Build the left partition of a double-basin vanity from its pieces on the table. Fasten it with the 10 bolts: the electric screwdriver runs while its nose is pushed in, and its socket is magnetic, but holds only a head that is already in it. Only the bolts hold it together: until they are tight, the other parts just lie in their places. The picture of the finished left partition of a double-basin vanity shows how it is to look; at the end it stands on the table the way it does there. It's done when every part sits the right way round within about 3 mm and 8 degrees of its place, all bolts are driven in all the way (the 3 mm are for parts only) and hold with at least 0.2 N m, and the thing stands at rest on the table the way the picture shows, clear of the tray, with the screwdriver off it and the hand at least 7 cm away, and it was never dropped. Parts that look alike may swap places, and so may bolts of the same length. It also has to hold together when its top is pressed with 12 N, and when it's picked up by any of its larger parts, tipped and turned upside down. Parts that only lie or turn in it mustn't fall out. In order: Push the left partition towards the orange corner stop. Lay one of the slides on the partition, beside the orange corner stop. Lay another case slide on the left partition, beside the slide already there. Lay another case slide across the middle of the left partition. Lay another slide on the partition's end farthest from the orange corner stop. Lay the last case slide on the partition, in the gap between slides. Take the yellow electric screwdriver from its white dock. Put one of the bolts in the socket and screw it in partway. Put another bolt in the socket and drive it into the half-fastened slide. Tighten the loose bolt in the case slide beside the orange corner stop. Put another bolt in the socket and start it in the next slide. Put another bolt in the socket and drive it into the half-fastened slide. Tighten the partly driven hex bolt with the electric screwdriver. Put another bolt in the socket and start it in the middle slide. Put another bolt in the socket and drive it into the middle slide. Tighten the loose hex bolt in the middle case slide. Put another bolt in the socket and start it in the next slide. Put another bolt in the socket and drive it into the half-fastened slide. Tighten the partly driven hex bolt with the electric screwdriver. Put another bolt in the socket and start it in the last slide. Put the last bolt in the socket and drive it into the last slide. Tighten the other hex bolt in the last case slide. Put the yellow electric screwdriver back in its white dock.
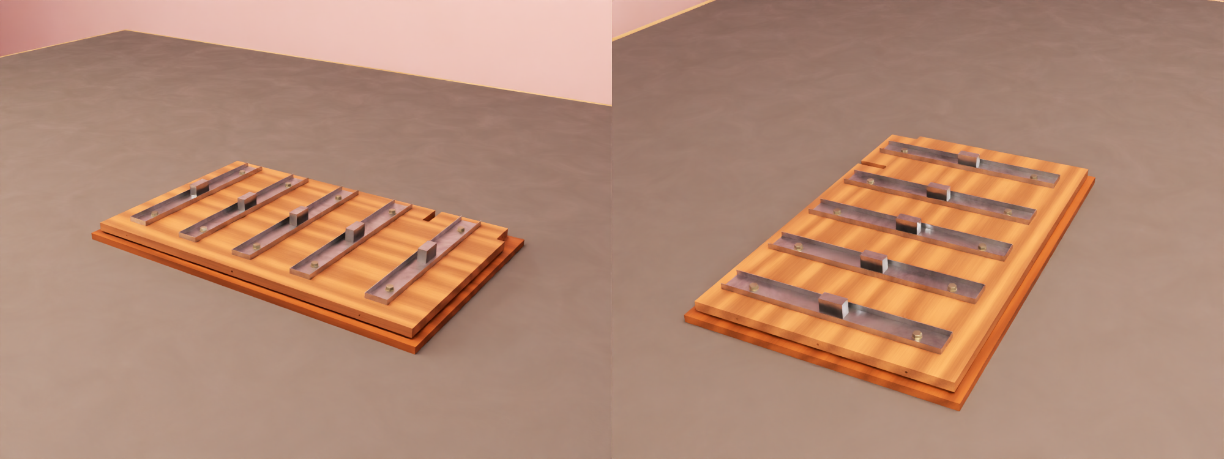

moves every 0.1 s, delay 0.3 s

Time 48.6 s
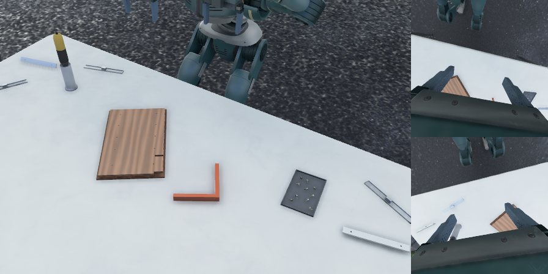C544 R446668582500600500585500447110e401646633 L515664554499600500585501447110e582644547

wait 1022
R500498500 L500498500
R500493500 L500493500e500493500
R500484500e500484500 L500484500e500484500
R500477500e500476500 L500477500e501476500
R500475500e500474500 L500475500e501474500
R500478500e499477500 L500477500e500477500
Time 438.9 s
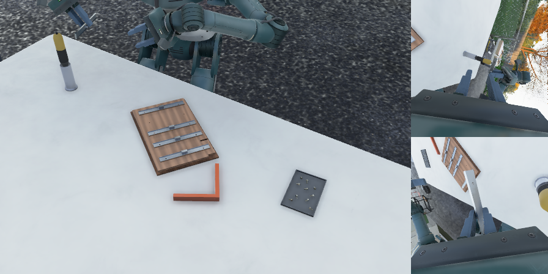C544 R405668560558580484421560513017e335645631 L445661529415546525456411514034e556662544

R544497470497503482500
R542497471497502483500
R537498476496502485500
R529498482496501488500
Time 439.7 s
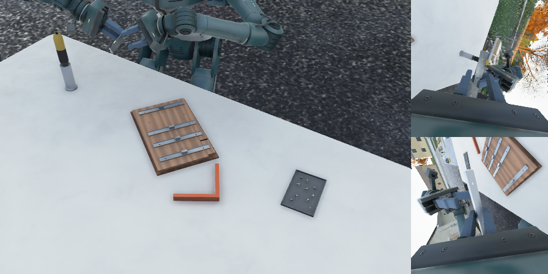C544 R439666539585547475456589514017e343654609 L440662530414544526458410513034e552664542

R500500500
hold
hold
hold
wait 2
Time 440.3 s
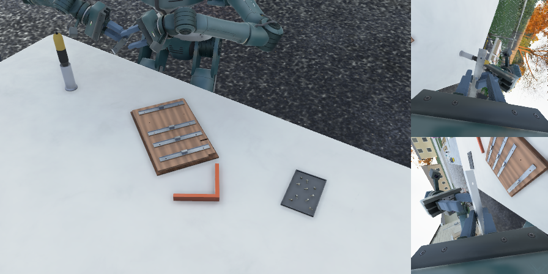C544 R440666538586544474458590514017e344656607 L440662530414544526458410513034e552664542

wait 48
L499501500
L498503501
L496504502501500501500
L495504503
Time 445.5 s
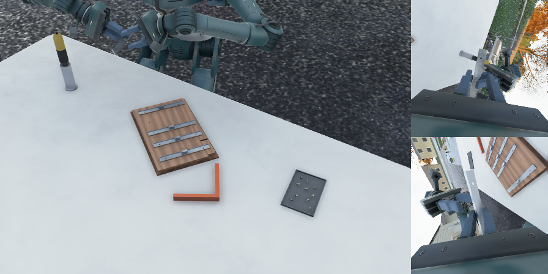C544 R440666538586544474458590514017e344656607 L440662530414544526458410513034e552664542

L494504503501500500500
L494504502
L495504502
L495504502
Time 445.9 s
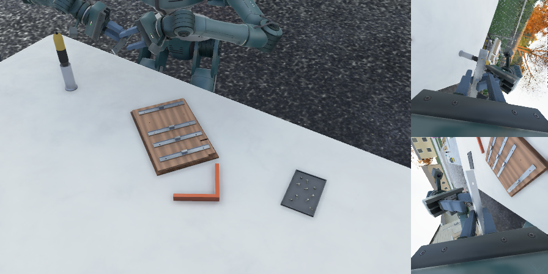C544 R440666538586544474458590514017e344656607 L439664531414543526458410512034e551665542

L495503502
hold
hold
L500500500500500500494
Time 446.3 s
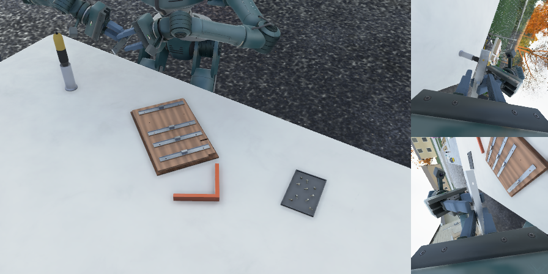C544 R440666538586544474458590514017e344656607 L436665531414544527458410512034e550666542

hold
hold
L500500500500500500494
hold
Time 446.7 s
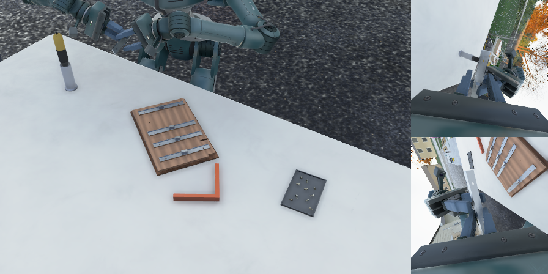C544 R440666538586544474458590514017e344656607 L436665532414544526458410512029e549666542

L500500500500500500494
hold
L500500500500500500494
hold
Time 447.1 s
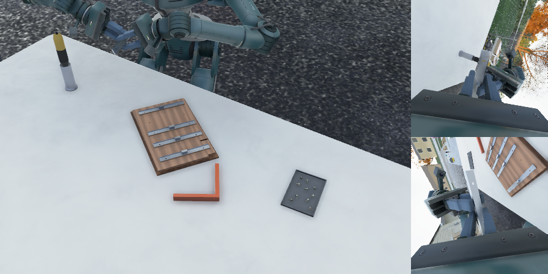C544 R440666538586544474458590514017e344656607 L436665532414544526458410512019e549666542

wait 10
R500500500500500500519
hold
hold
hold
hold
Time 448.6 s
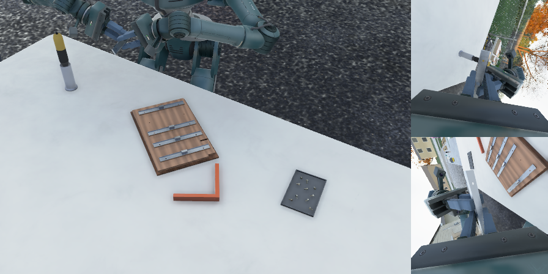C544 R440666538586544474458590514021e344656607 L436665532414544526458410512018e549666542

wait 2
R498499501
R494497502
R488493504
R482491506
